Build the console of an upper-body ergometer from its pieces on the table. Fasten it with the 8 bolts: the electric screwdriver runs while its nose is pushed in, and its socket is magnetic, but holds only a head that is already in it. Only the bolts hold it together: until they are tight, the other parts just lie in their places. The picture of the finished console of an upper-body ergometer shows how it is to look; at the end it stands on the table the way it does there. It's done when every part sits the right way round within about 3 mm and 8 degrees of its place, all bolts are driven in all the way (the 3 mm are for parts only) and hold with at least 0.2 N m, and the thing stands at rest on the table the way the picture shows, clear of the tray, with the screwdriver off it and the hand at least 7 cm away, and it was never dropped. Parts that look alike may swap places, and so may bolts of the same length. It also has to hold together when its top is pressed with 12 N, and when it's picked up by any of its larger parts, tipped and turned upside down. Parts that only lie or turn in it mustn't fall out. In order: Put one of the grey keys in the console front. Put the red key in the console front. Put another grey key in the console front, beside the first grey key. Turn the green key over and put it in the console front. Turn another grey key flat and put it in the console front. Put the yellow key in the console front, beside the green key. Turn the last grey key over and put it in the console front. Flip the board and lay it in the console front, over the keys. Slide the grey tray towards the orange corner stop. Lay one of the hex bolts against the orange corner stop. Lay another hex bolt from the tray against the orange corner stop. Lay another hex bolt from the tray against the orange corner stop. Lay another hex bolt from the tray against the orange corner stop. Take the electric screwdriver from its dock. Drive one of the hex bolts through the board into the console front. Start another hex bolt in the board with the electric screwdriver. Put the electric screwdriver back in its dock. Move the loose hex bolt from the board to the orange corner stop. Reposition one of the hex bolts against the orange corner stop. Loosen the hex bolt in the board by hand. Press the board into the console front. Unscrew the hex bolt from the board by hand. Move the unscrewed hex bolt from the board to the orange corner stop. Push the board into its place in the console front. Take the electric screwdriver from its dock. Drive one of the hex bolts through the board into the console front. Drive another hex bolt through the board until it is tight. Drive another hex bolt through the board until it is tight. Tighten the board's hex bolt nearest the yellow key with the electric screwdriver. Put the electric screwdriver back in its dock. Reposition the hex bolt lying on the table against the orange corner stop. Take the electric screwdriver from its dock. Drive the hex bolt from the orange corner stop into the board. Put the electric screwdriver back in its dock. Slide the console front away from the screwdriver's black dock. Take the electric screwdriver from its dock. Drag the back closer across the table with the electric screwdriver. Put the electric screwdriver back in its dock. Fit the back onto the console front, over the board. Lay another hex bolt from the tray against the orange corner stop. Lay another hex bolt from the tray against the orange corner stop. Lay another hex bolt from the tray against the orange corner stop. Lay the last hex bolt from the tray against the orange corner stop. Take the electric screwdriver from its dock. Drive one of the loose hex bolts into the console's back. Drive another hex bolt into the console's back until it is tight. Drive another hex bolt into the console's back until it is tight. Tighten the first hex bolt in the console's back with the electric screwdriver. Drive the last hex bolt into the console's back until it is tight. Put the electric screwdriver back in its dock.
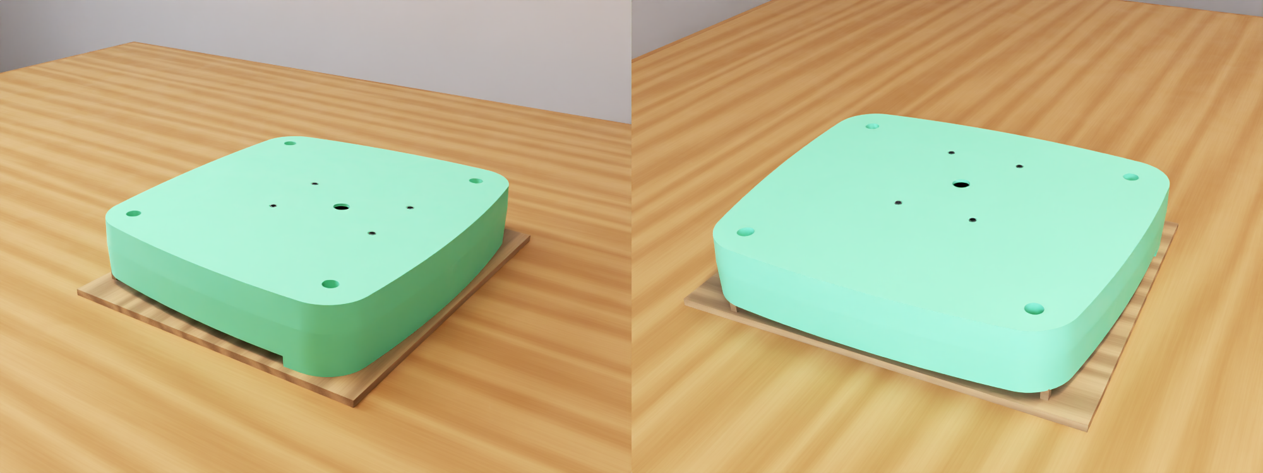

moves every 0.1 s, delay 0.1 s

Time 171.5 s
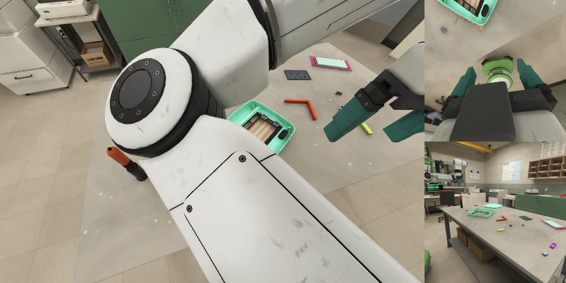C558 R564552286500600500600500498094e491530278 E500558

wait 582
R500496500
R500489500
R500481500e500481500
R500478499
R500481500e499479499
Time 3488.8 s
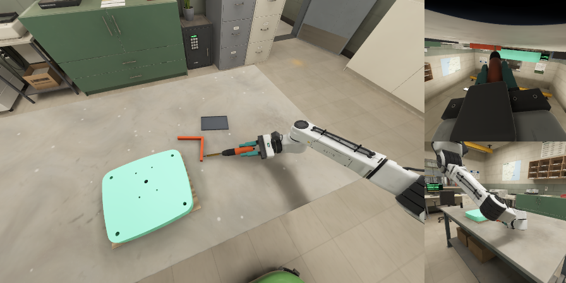C556 R530640331404528499508526404030e618580264 E480556

R500501500
R500502500
R500502500
R500499500
hold
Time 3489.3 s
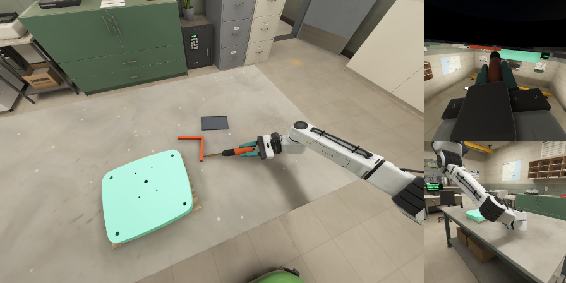C556 R530640331404527499508526404030e617582264 E480556

hold
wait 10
R500500499
R500501499
R499501499
R497501499
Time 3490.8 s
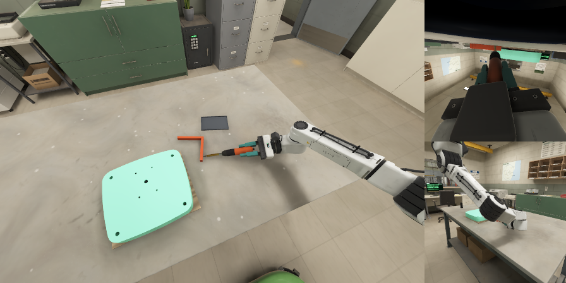C556 R530640331404527500508527404030e617582263 E480556

hold
R498500500
hold
hold
hold
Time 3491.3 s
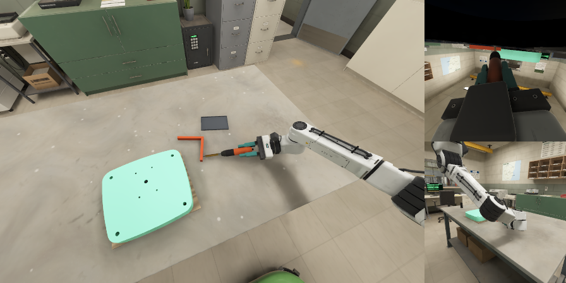C556 R529640331404527499508526404030e617582264 E480556

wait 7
R499500500
R497500500
R496500500
R496500499
R496500499
hold
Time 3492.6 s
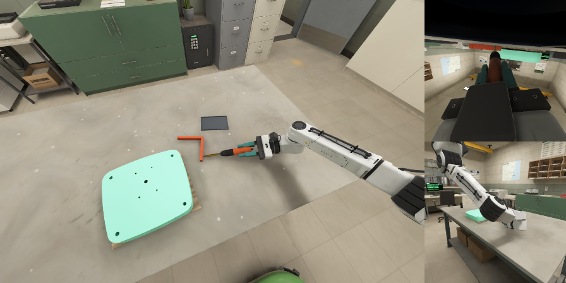C556 R528640331404527499508527404030e616582264 E480556

hold
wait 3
R498500500
R502499500
R506497500
R513496500
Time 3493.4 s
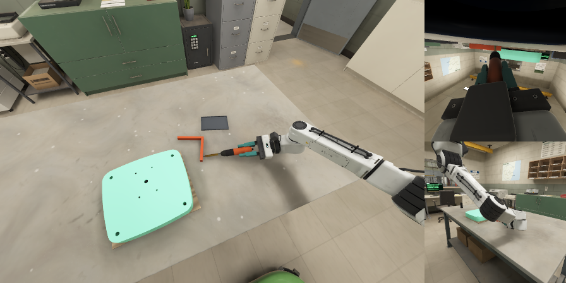C556 R529640331404527499508526404030e617582264 E480556

R517494500
R516494500
R511495500
R506497500
hold
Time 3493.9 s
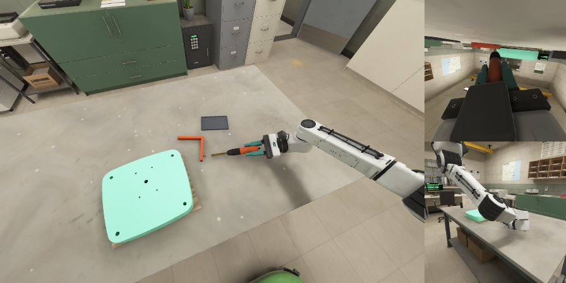C556 R536638331404528499508526404030e620580261 E480556

hold
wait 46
R498499500
R493500501501499500500
R488500503501498500500
R486501503
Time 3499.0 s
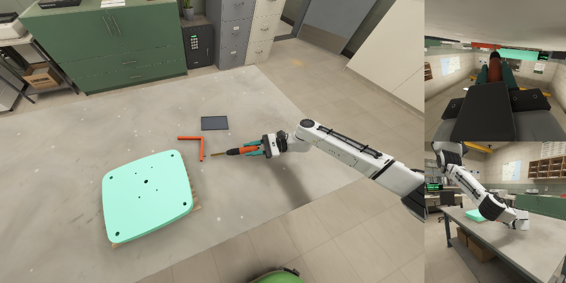C556 R533638331404529498510527404030e618580263 E480556

R489501502500499501500
R494501500
hold
hold
hold
hold
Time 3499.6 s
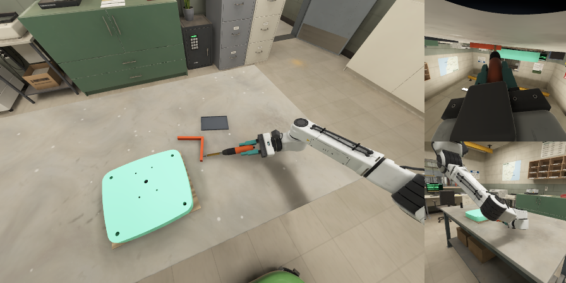C556 R530639332404528497511527404030e617581265 E480556

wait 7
R500500500
R500501499
R499502499
R499502500e499498503
R500502500
R500499500
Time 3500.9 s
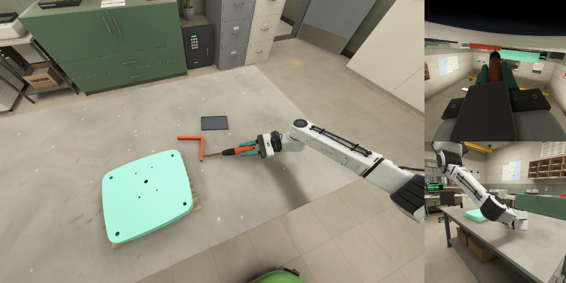C556 R530640332404527497510527404030e616581265 E480556

hold
hold
hold
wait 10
R500500500
R499501500
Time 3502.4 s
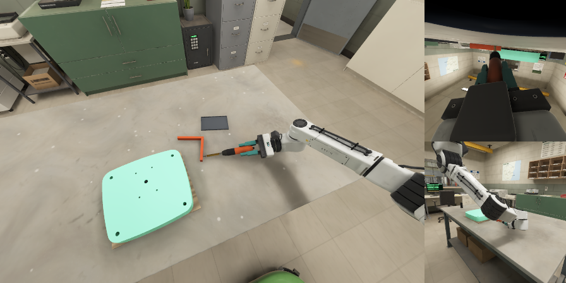C556 R530640332404528497510527404030e616581265 E480556

R498501500500500499500
hold
R498501500
R498501500
hold
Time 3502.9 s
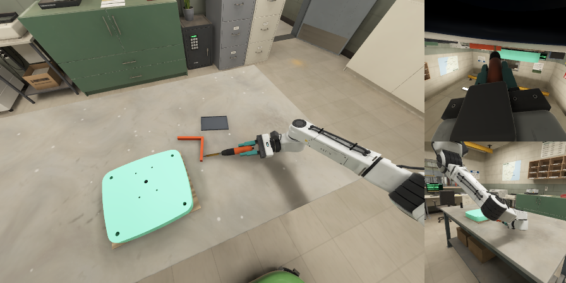C556 R529640332404527497510527404030e616581265 E480556

hold
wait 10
R499501499
R499501498
hold
hold
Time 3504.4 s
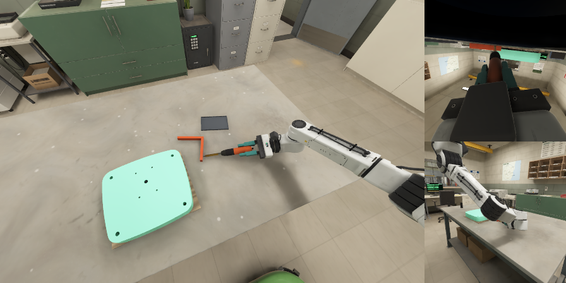C556 R529640331404527498509527404030e616582265 E480556

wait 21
R501501499
hold
hold
hold
hold
hold
hold
hold
hold
hold
hold
R500500499
R499500499
R498500499
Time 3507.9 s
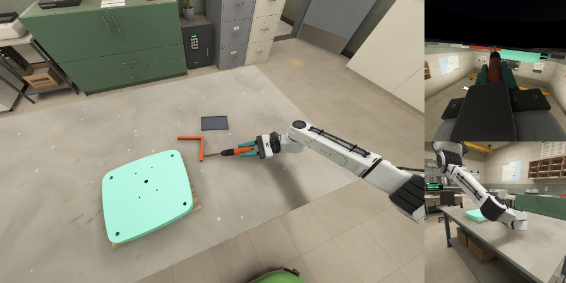C556 R529641331404527498509527404030e616582265 E480556

R496500500
R496500500
hold
hold
R497501499
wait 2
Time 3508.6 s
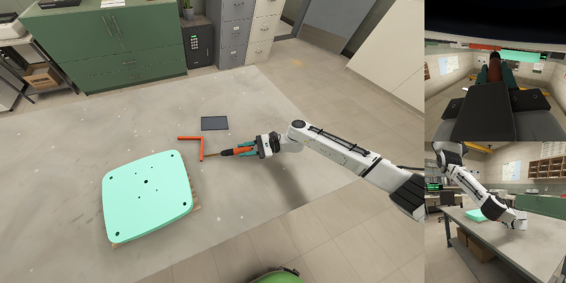C556 R529640331404527498510527404030e616582265 E480556

hold
R500500500
R503498500
R508497500
R514495501
R517495503
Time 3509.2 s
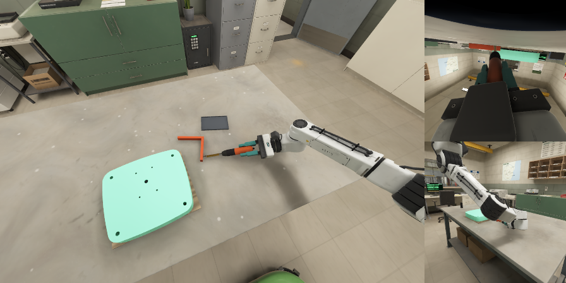C556 R532640331404529497511527404030e617580264 E480556

R516495503
R511496502
hold
R500499500500500501500
hold
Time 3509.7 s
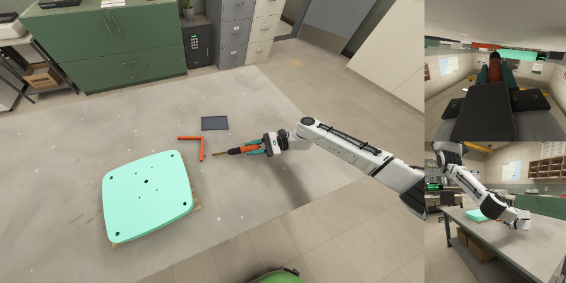C556 R536638332404529497511527404030e619579264 E480556

hold
hold
hold
hold
R500499500500500501500
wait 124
R497499500502499501500
R491500501505497501500
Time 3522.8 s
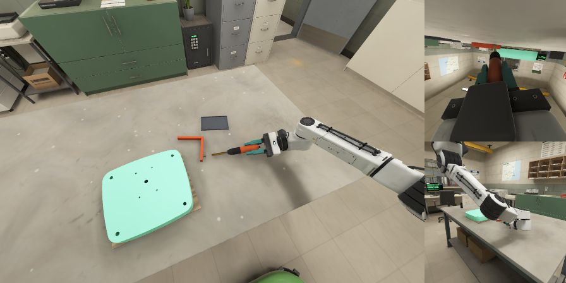C556 R536638332404528497511527404030e618579264 E480556

R487501502507495501500
R486500503507494501500
R490500502505496501500
R495500501
R499499500501500500500
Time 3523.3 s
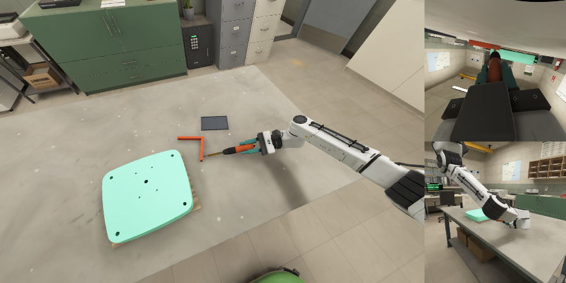C556 R531639333404528493518537409030e614582267 E480556

hold
hold
R500499500500500501500
hold
hold
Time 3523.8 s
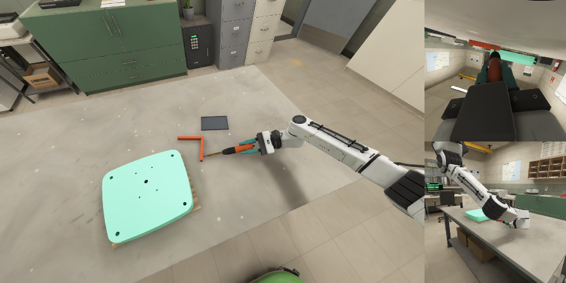C556 R531639333404529493518537409030e614581267 E480556

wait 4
R500500500
R500501500
R500502500
R501501499
R501501499
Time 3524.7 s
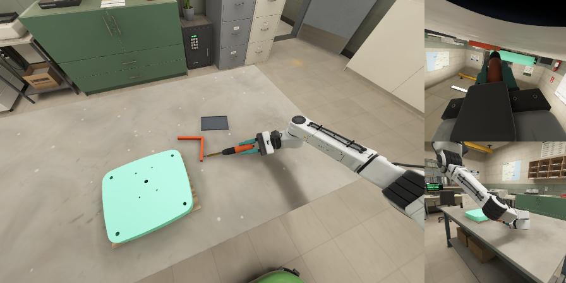C556 R531640333404528493517537409030e614582267 E480556

R500499500
hold
hold
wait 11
R499499499
R498500499
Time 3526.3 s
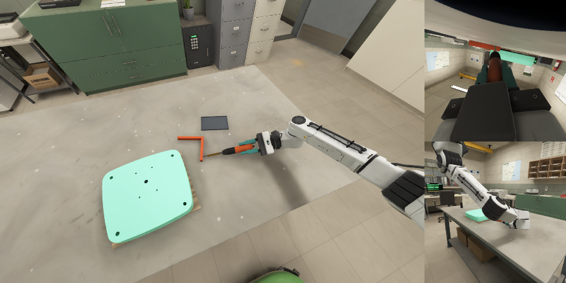C556 R531640333404528493518537409030e614582267 E480556

hold
R498499500
R498499500
hold
hold
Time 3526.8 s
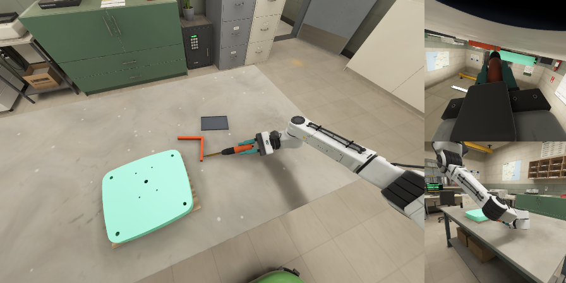C556 R529640333404528493518537409030e613583267 E480556

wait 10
R499499500
R499499501
hold
hold
hold
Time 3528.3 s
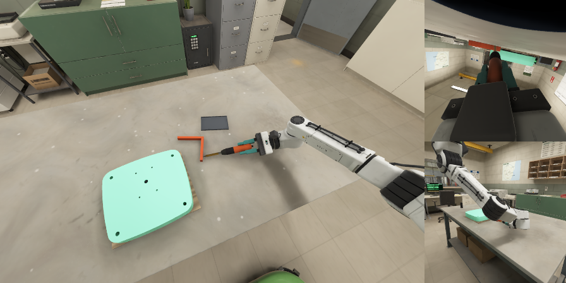C556 R529640333404528493518537409030e613582268 E480556

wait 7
R499499500
R498499499
R497499499
R497499500
R497499500
hold
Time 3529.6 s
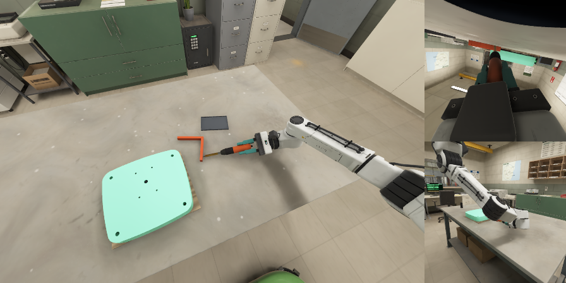C556 R528640333404528493518537409030e613582268 E480556

hold
hold
hold
hold
R499499500
R502498500
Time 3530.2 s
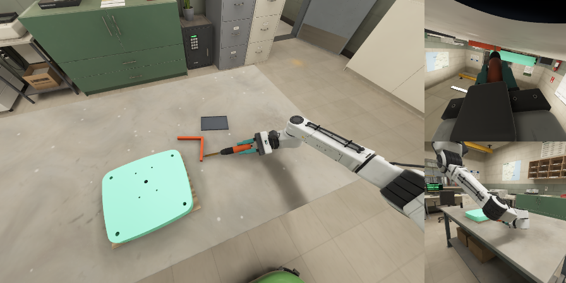C556 R529640333404529493518537409030e613582268 E480556

R508497500
R514496501
R517495501
R516495500
R513496500
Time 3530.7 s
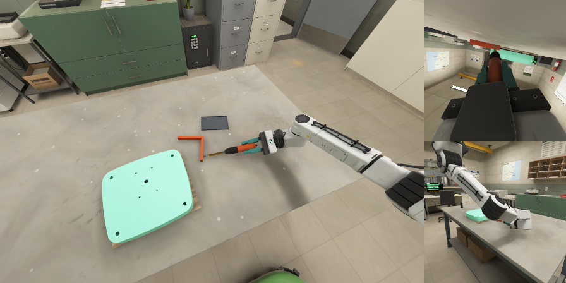C556 R535638334404528493518537409030e615581266 E480556

R507498499
hold
hold
hold
hold
hold
hold
hold
R500499500
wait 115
R501497502498499500500
